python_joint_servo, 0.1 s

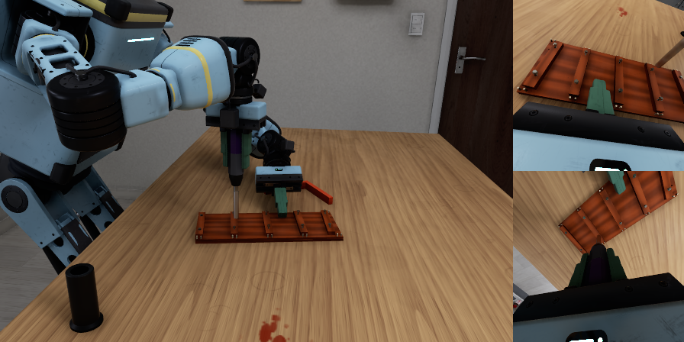R joints 91 52 -63 118 80 -103 -17, 439 -249 166, 0 0 -100, 98 -20 0, 30. L joints 73 5 -71 67 -96 32 -45, 532 -166 23, 17 -85 -50, -98 -19 -1, 0. Torso joints 420. Base. Camera 581 -1079 431, -11 94 -32, 99 12 1
right.servo_j([1.581, 0.912, -1.107, 2.058, 1.398, -1.793, -0.299])
right.gripper.move(0.030)
left.servo_j([1.269, 0.089, -1.236, 1.169, -1.681, 0.566, -0.786])
left.gripper.move(0.000)
torso.move(0.420)
base.move(0.000, 0.000, 0.000)

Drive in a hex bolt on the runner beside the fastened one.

right.servo_j([1.584, 0.910, -1.106, 2.053, 1.400, -1.794, -0.302])
right.gripper.move(0.000)
left.servo_j([1.268, 0.080, -1.249, 1.139, -1.688, 0.578, -0.785])
